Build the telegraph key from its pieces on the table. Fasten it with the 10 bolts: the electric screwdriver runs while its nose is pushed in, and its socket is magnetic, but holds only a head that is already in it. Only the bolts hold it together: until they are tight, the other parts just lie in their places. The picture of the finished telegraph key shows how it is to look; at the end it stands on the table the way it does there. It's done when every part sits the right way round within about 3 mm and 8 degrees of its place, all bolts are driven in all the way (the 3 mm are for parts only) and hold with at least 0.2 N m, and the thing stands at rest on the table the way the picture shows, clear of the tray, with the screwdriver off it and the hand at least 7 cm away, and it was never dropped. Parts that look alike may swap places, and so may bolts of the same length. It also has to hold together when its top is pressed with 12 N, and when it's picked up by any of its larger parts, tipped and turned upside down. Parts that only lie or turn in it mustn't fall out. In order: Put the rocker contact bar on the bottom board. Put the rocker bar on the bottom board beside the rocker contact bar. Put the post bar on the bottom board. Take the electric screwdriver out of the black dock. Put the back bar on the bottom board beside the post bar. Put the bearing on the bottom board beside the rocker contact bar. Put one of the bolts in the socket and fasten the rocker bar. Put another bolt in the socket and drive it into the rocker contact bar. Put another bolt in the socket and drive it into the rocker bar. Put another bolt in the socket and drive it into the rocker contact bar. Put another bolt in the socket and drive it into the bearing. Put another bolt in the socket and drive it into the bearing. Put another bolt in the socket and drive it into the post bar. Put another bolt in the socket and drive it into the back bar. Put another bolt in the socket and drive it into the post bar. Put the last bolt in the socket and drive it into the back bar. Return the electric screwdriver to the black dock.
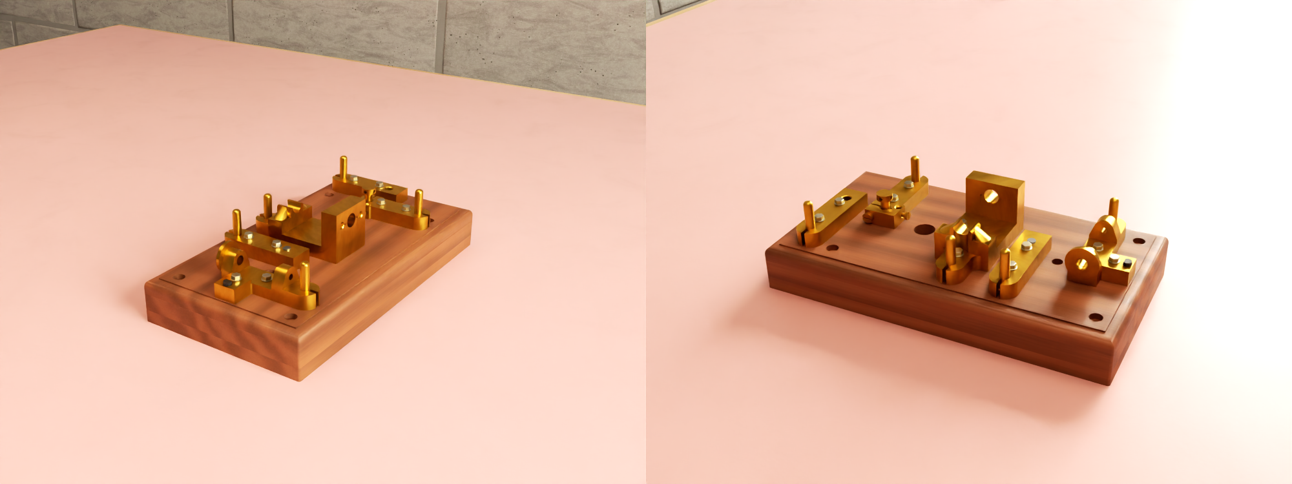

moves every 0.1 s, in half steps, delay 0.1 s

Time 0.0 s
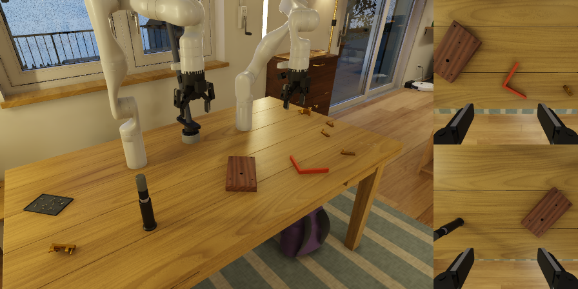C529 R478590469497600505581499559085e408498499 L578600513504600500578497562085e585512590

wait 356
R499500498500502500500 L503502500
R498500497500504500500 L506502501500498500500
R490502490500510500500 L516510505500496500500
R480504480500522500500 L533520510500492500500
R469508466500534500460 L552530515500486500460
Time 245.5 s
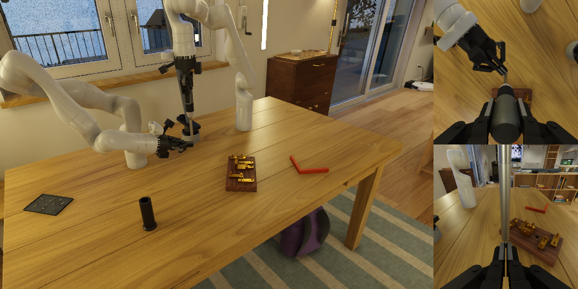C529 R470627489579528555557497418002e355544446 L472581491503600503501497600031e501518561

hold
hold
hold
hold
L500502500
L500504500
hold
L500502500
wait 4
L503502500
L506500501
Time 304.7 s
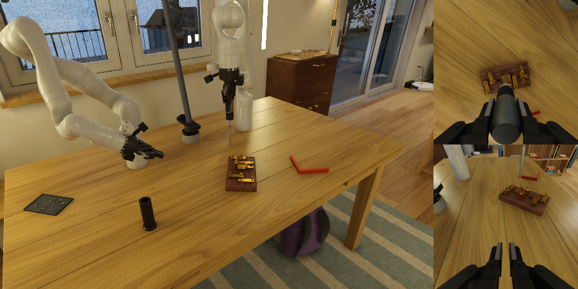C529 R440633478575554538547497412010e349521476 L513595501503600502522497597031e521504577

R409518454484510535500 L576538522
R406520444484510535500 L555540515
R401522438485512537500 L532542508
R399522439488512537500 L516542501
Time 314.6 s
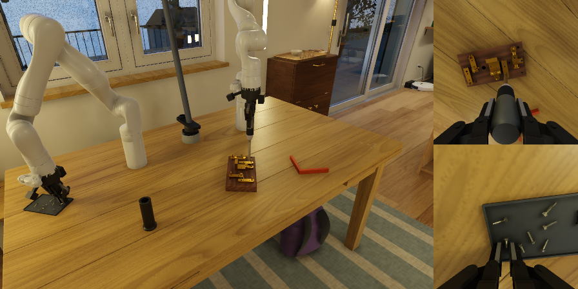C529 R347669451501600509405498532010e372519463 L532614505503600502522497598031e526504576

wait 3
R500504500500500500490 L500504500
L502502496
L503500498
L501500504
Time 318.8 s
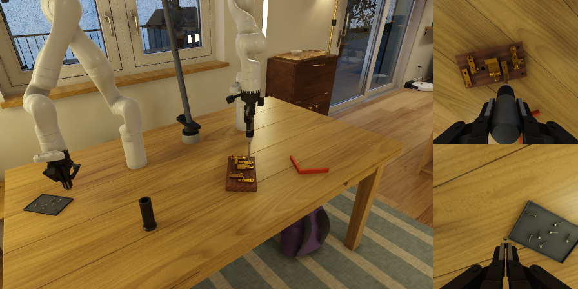C529 R358653454501600494405499470002e378504488 L532616505503600502522497597031e526504575

R524492499502444499500 L493500498
R523492497500444500500 L504500495
R525492493500444500500 L512500499
R523492490500446500500 L506502501
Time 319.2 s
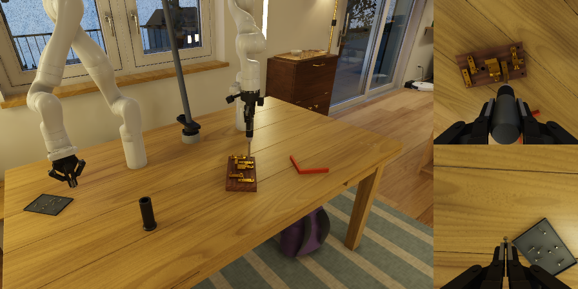C529 R363651454504600495426500433002e378503491 L531616505504600502522497597031e526504575

R521492488500444500500 L497502502
R522492486500444500500
R523492484500444500500
R522492483502444499500 L500502500
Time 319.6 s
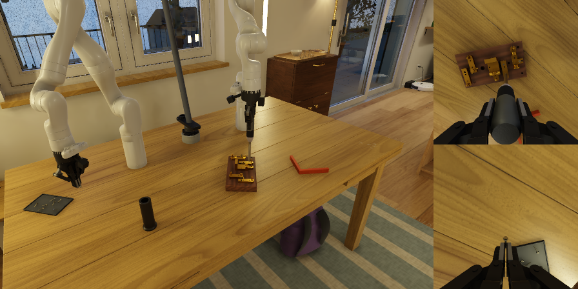C529 R368649453506600497460500408002e379502493 L532617505503600502522497597031e526504575

R522494480500446497500
R524494479500448497500
R534492481499452493500
R542488485500460487500
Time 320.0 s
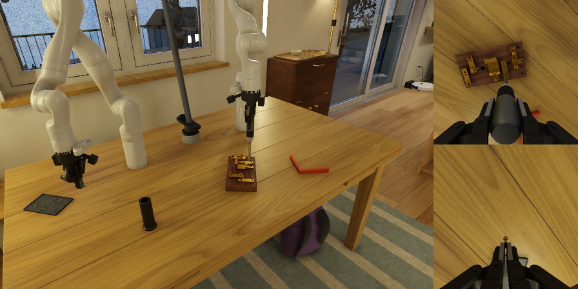C529 R373648450508600500500500400002e377502493 L532617505503600502522497598031e526504575

R556488497503470478500
R567488511505480471500
R578488525509484465500
R588488538509488463500
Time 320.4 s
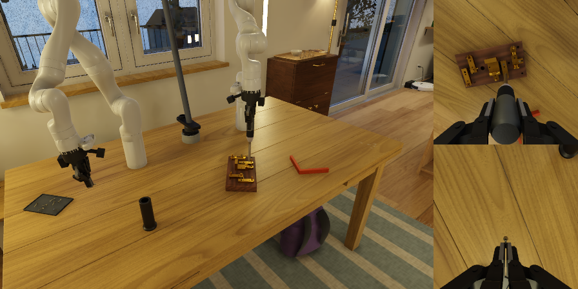C529 R384645449521598505524500403002e373503494 L532617505503600502522497597031e526504575

R593486544511490461500
R593482552511488461500
R594482556512488463500
R598484561515490463500e467518480
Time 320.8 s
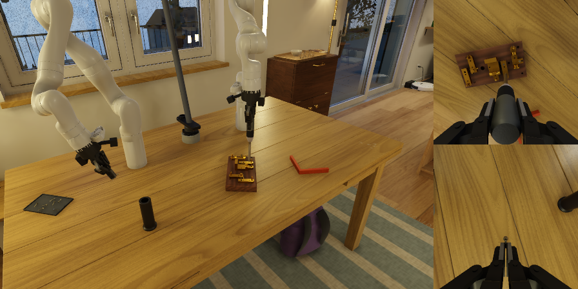C529 R404641459544588514534499406002e366505494 L532617505503600502522497597031e526504575

R599484560515490463500
R597480559515488463500
R592478553516488465500
R587478544517488464500
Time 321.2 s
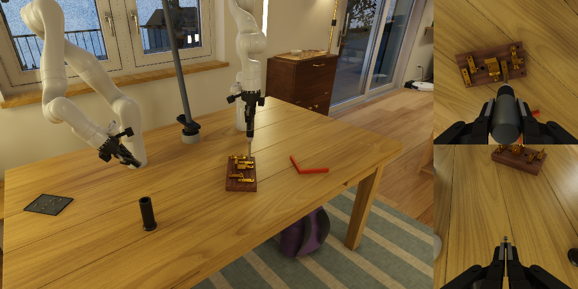C529 R424636471563573527542498409002e359510489 L532617505503600502522497597031e526504575

R585478535519488465500
R586478529519490465500
R587480524520490467500
R582482525520488467500
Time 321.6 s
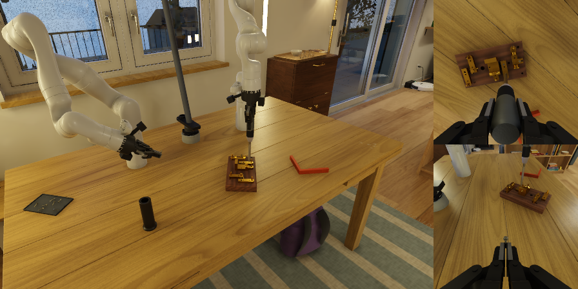C529 R442631479576551541549497413002e350522474 L532617505503600502522497597031e526504576

R578486525518490471500
R574488524516492475500
R567492524512494480500
R556494527509496488500
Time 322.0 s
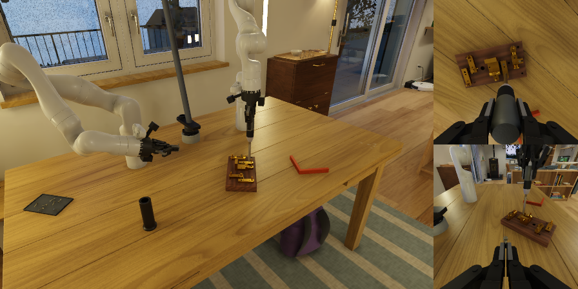C529 R459627484580528553556497417002e346542454 L532617506503600502522497597031e526504576

R545496526505498494500
R533500520
R523502513e515506486
R512502509
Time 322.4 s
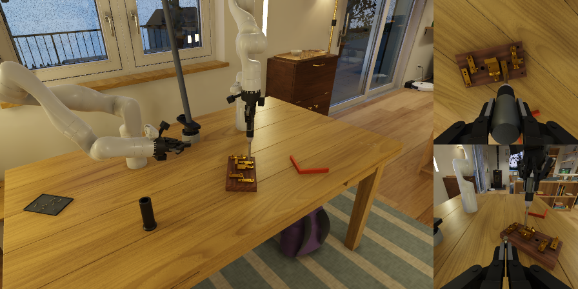C529 R469626488580520556558497418002e349552444 L532617505503600502522497597031e526504575

R505504504
R501502502
hold
hold
